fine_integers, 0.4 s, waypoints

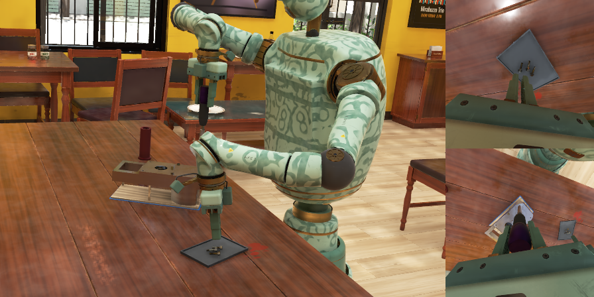R 357 -107 1063, 1 0 -100, -50 87 0, 35. L 461 269 823, -14 7 -99, -47 -88 0, 8. Base. Camera 1017 1432 1423, -41 -87 -29, -91 41 8
35733,-10659,106267,-8098,30255,13,3462,46099,26878,82314,-30033,7515,2468,762,0,0,0

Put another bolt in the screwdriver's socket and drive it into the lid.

35813,-10582,105333,-8099,30256,12,2461,46124,26862,82337,-30045,7499,2474,881,0,1,0
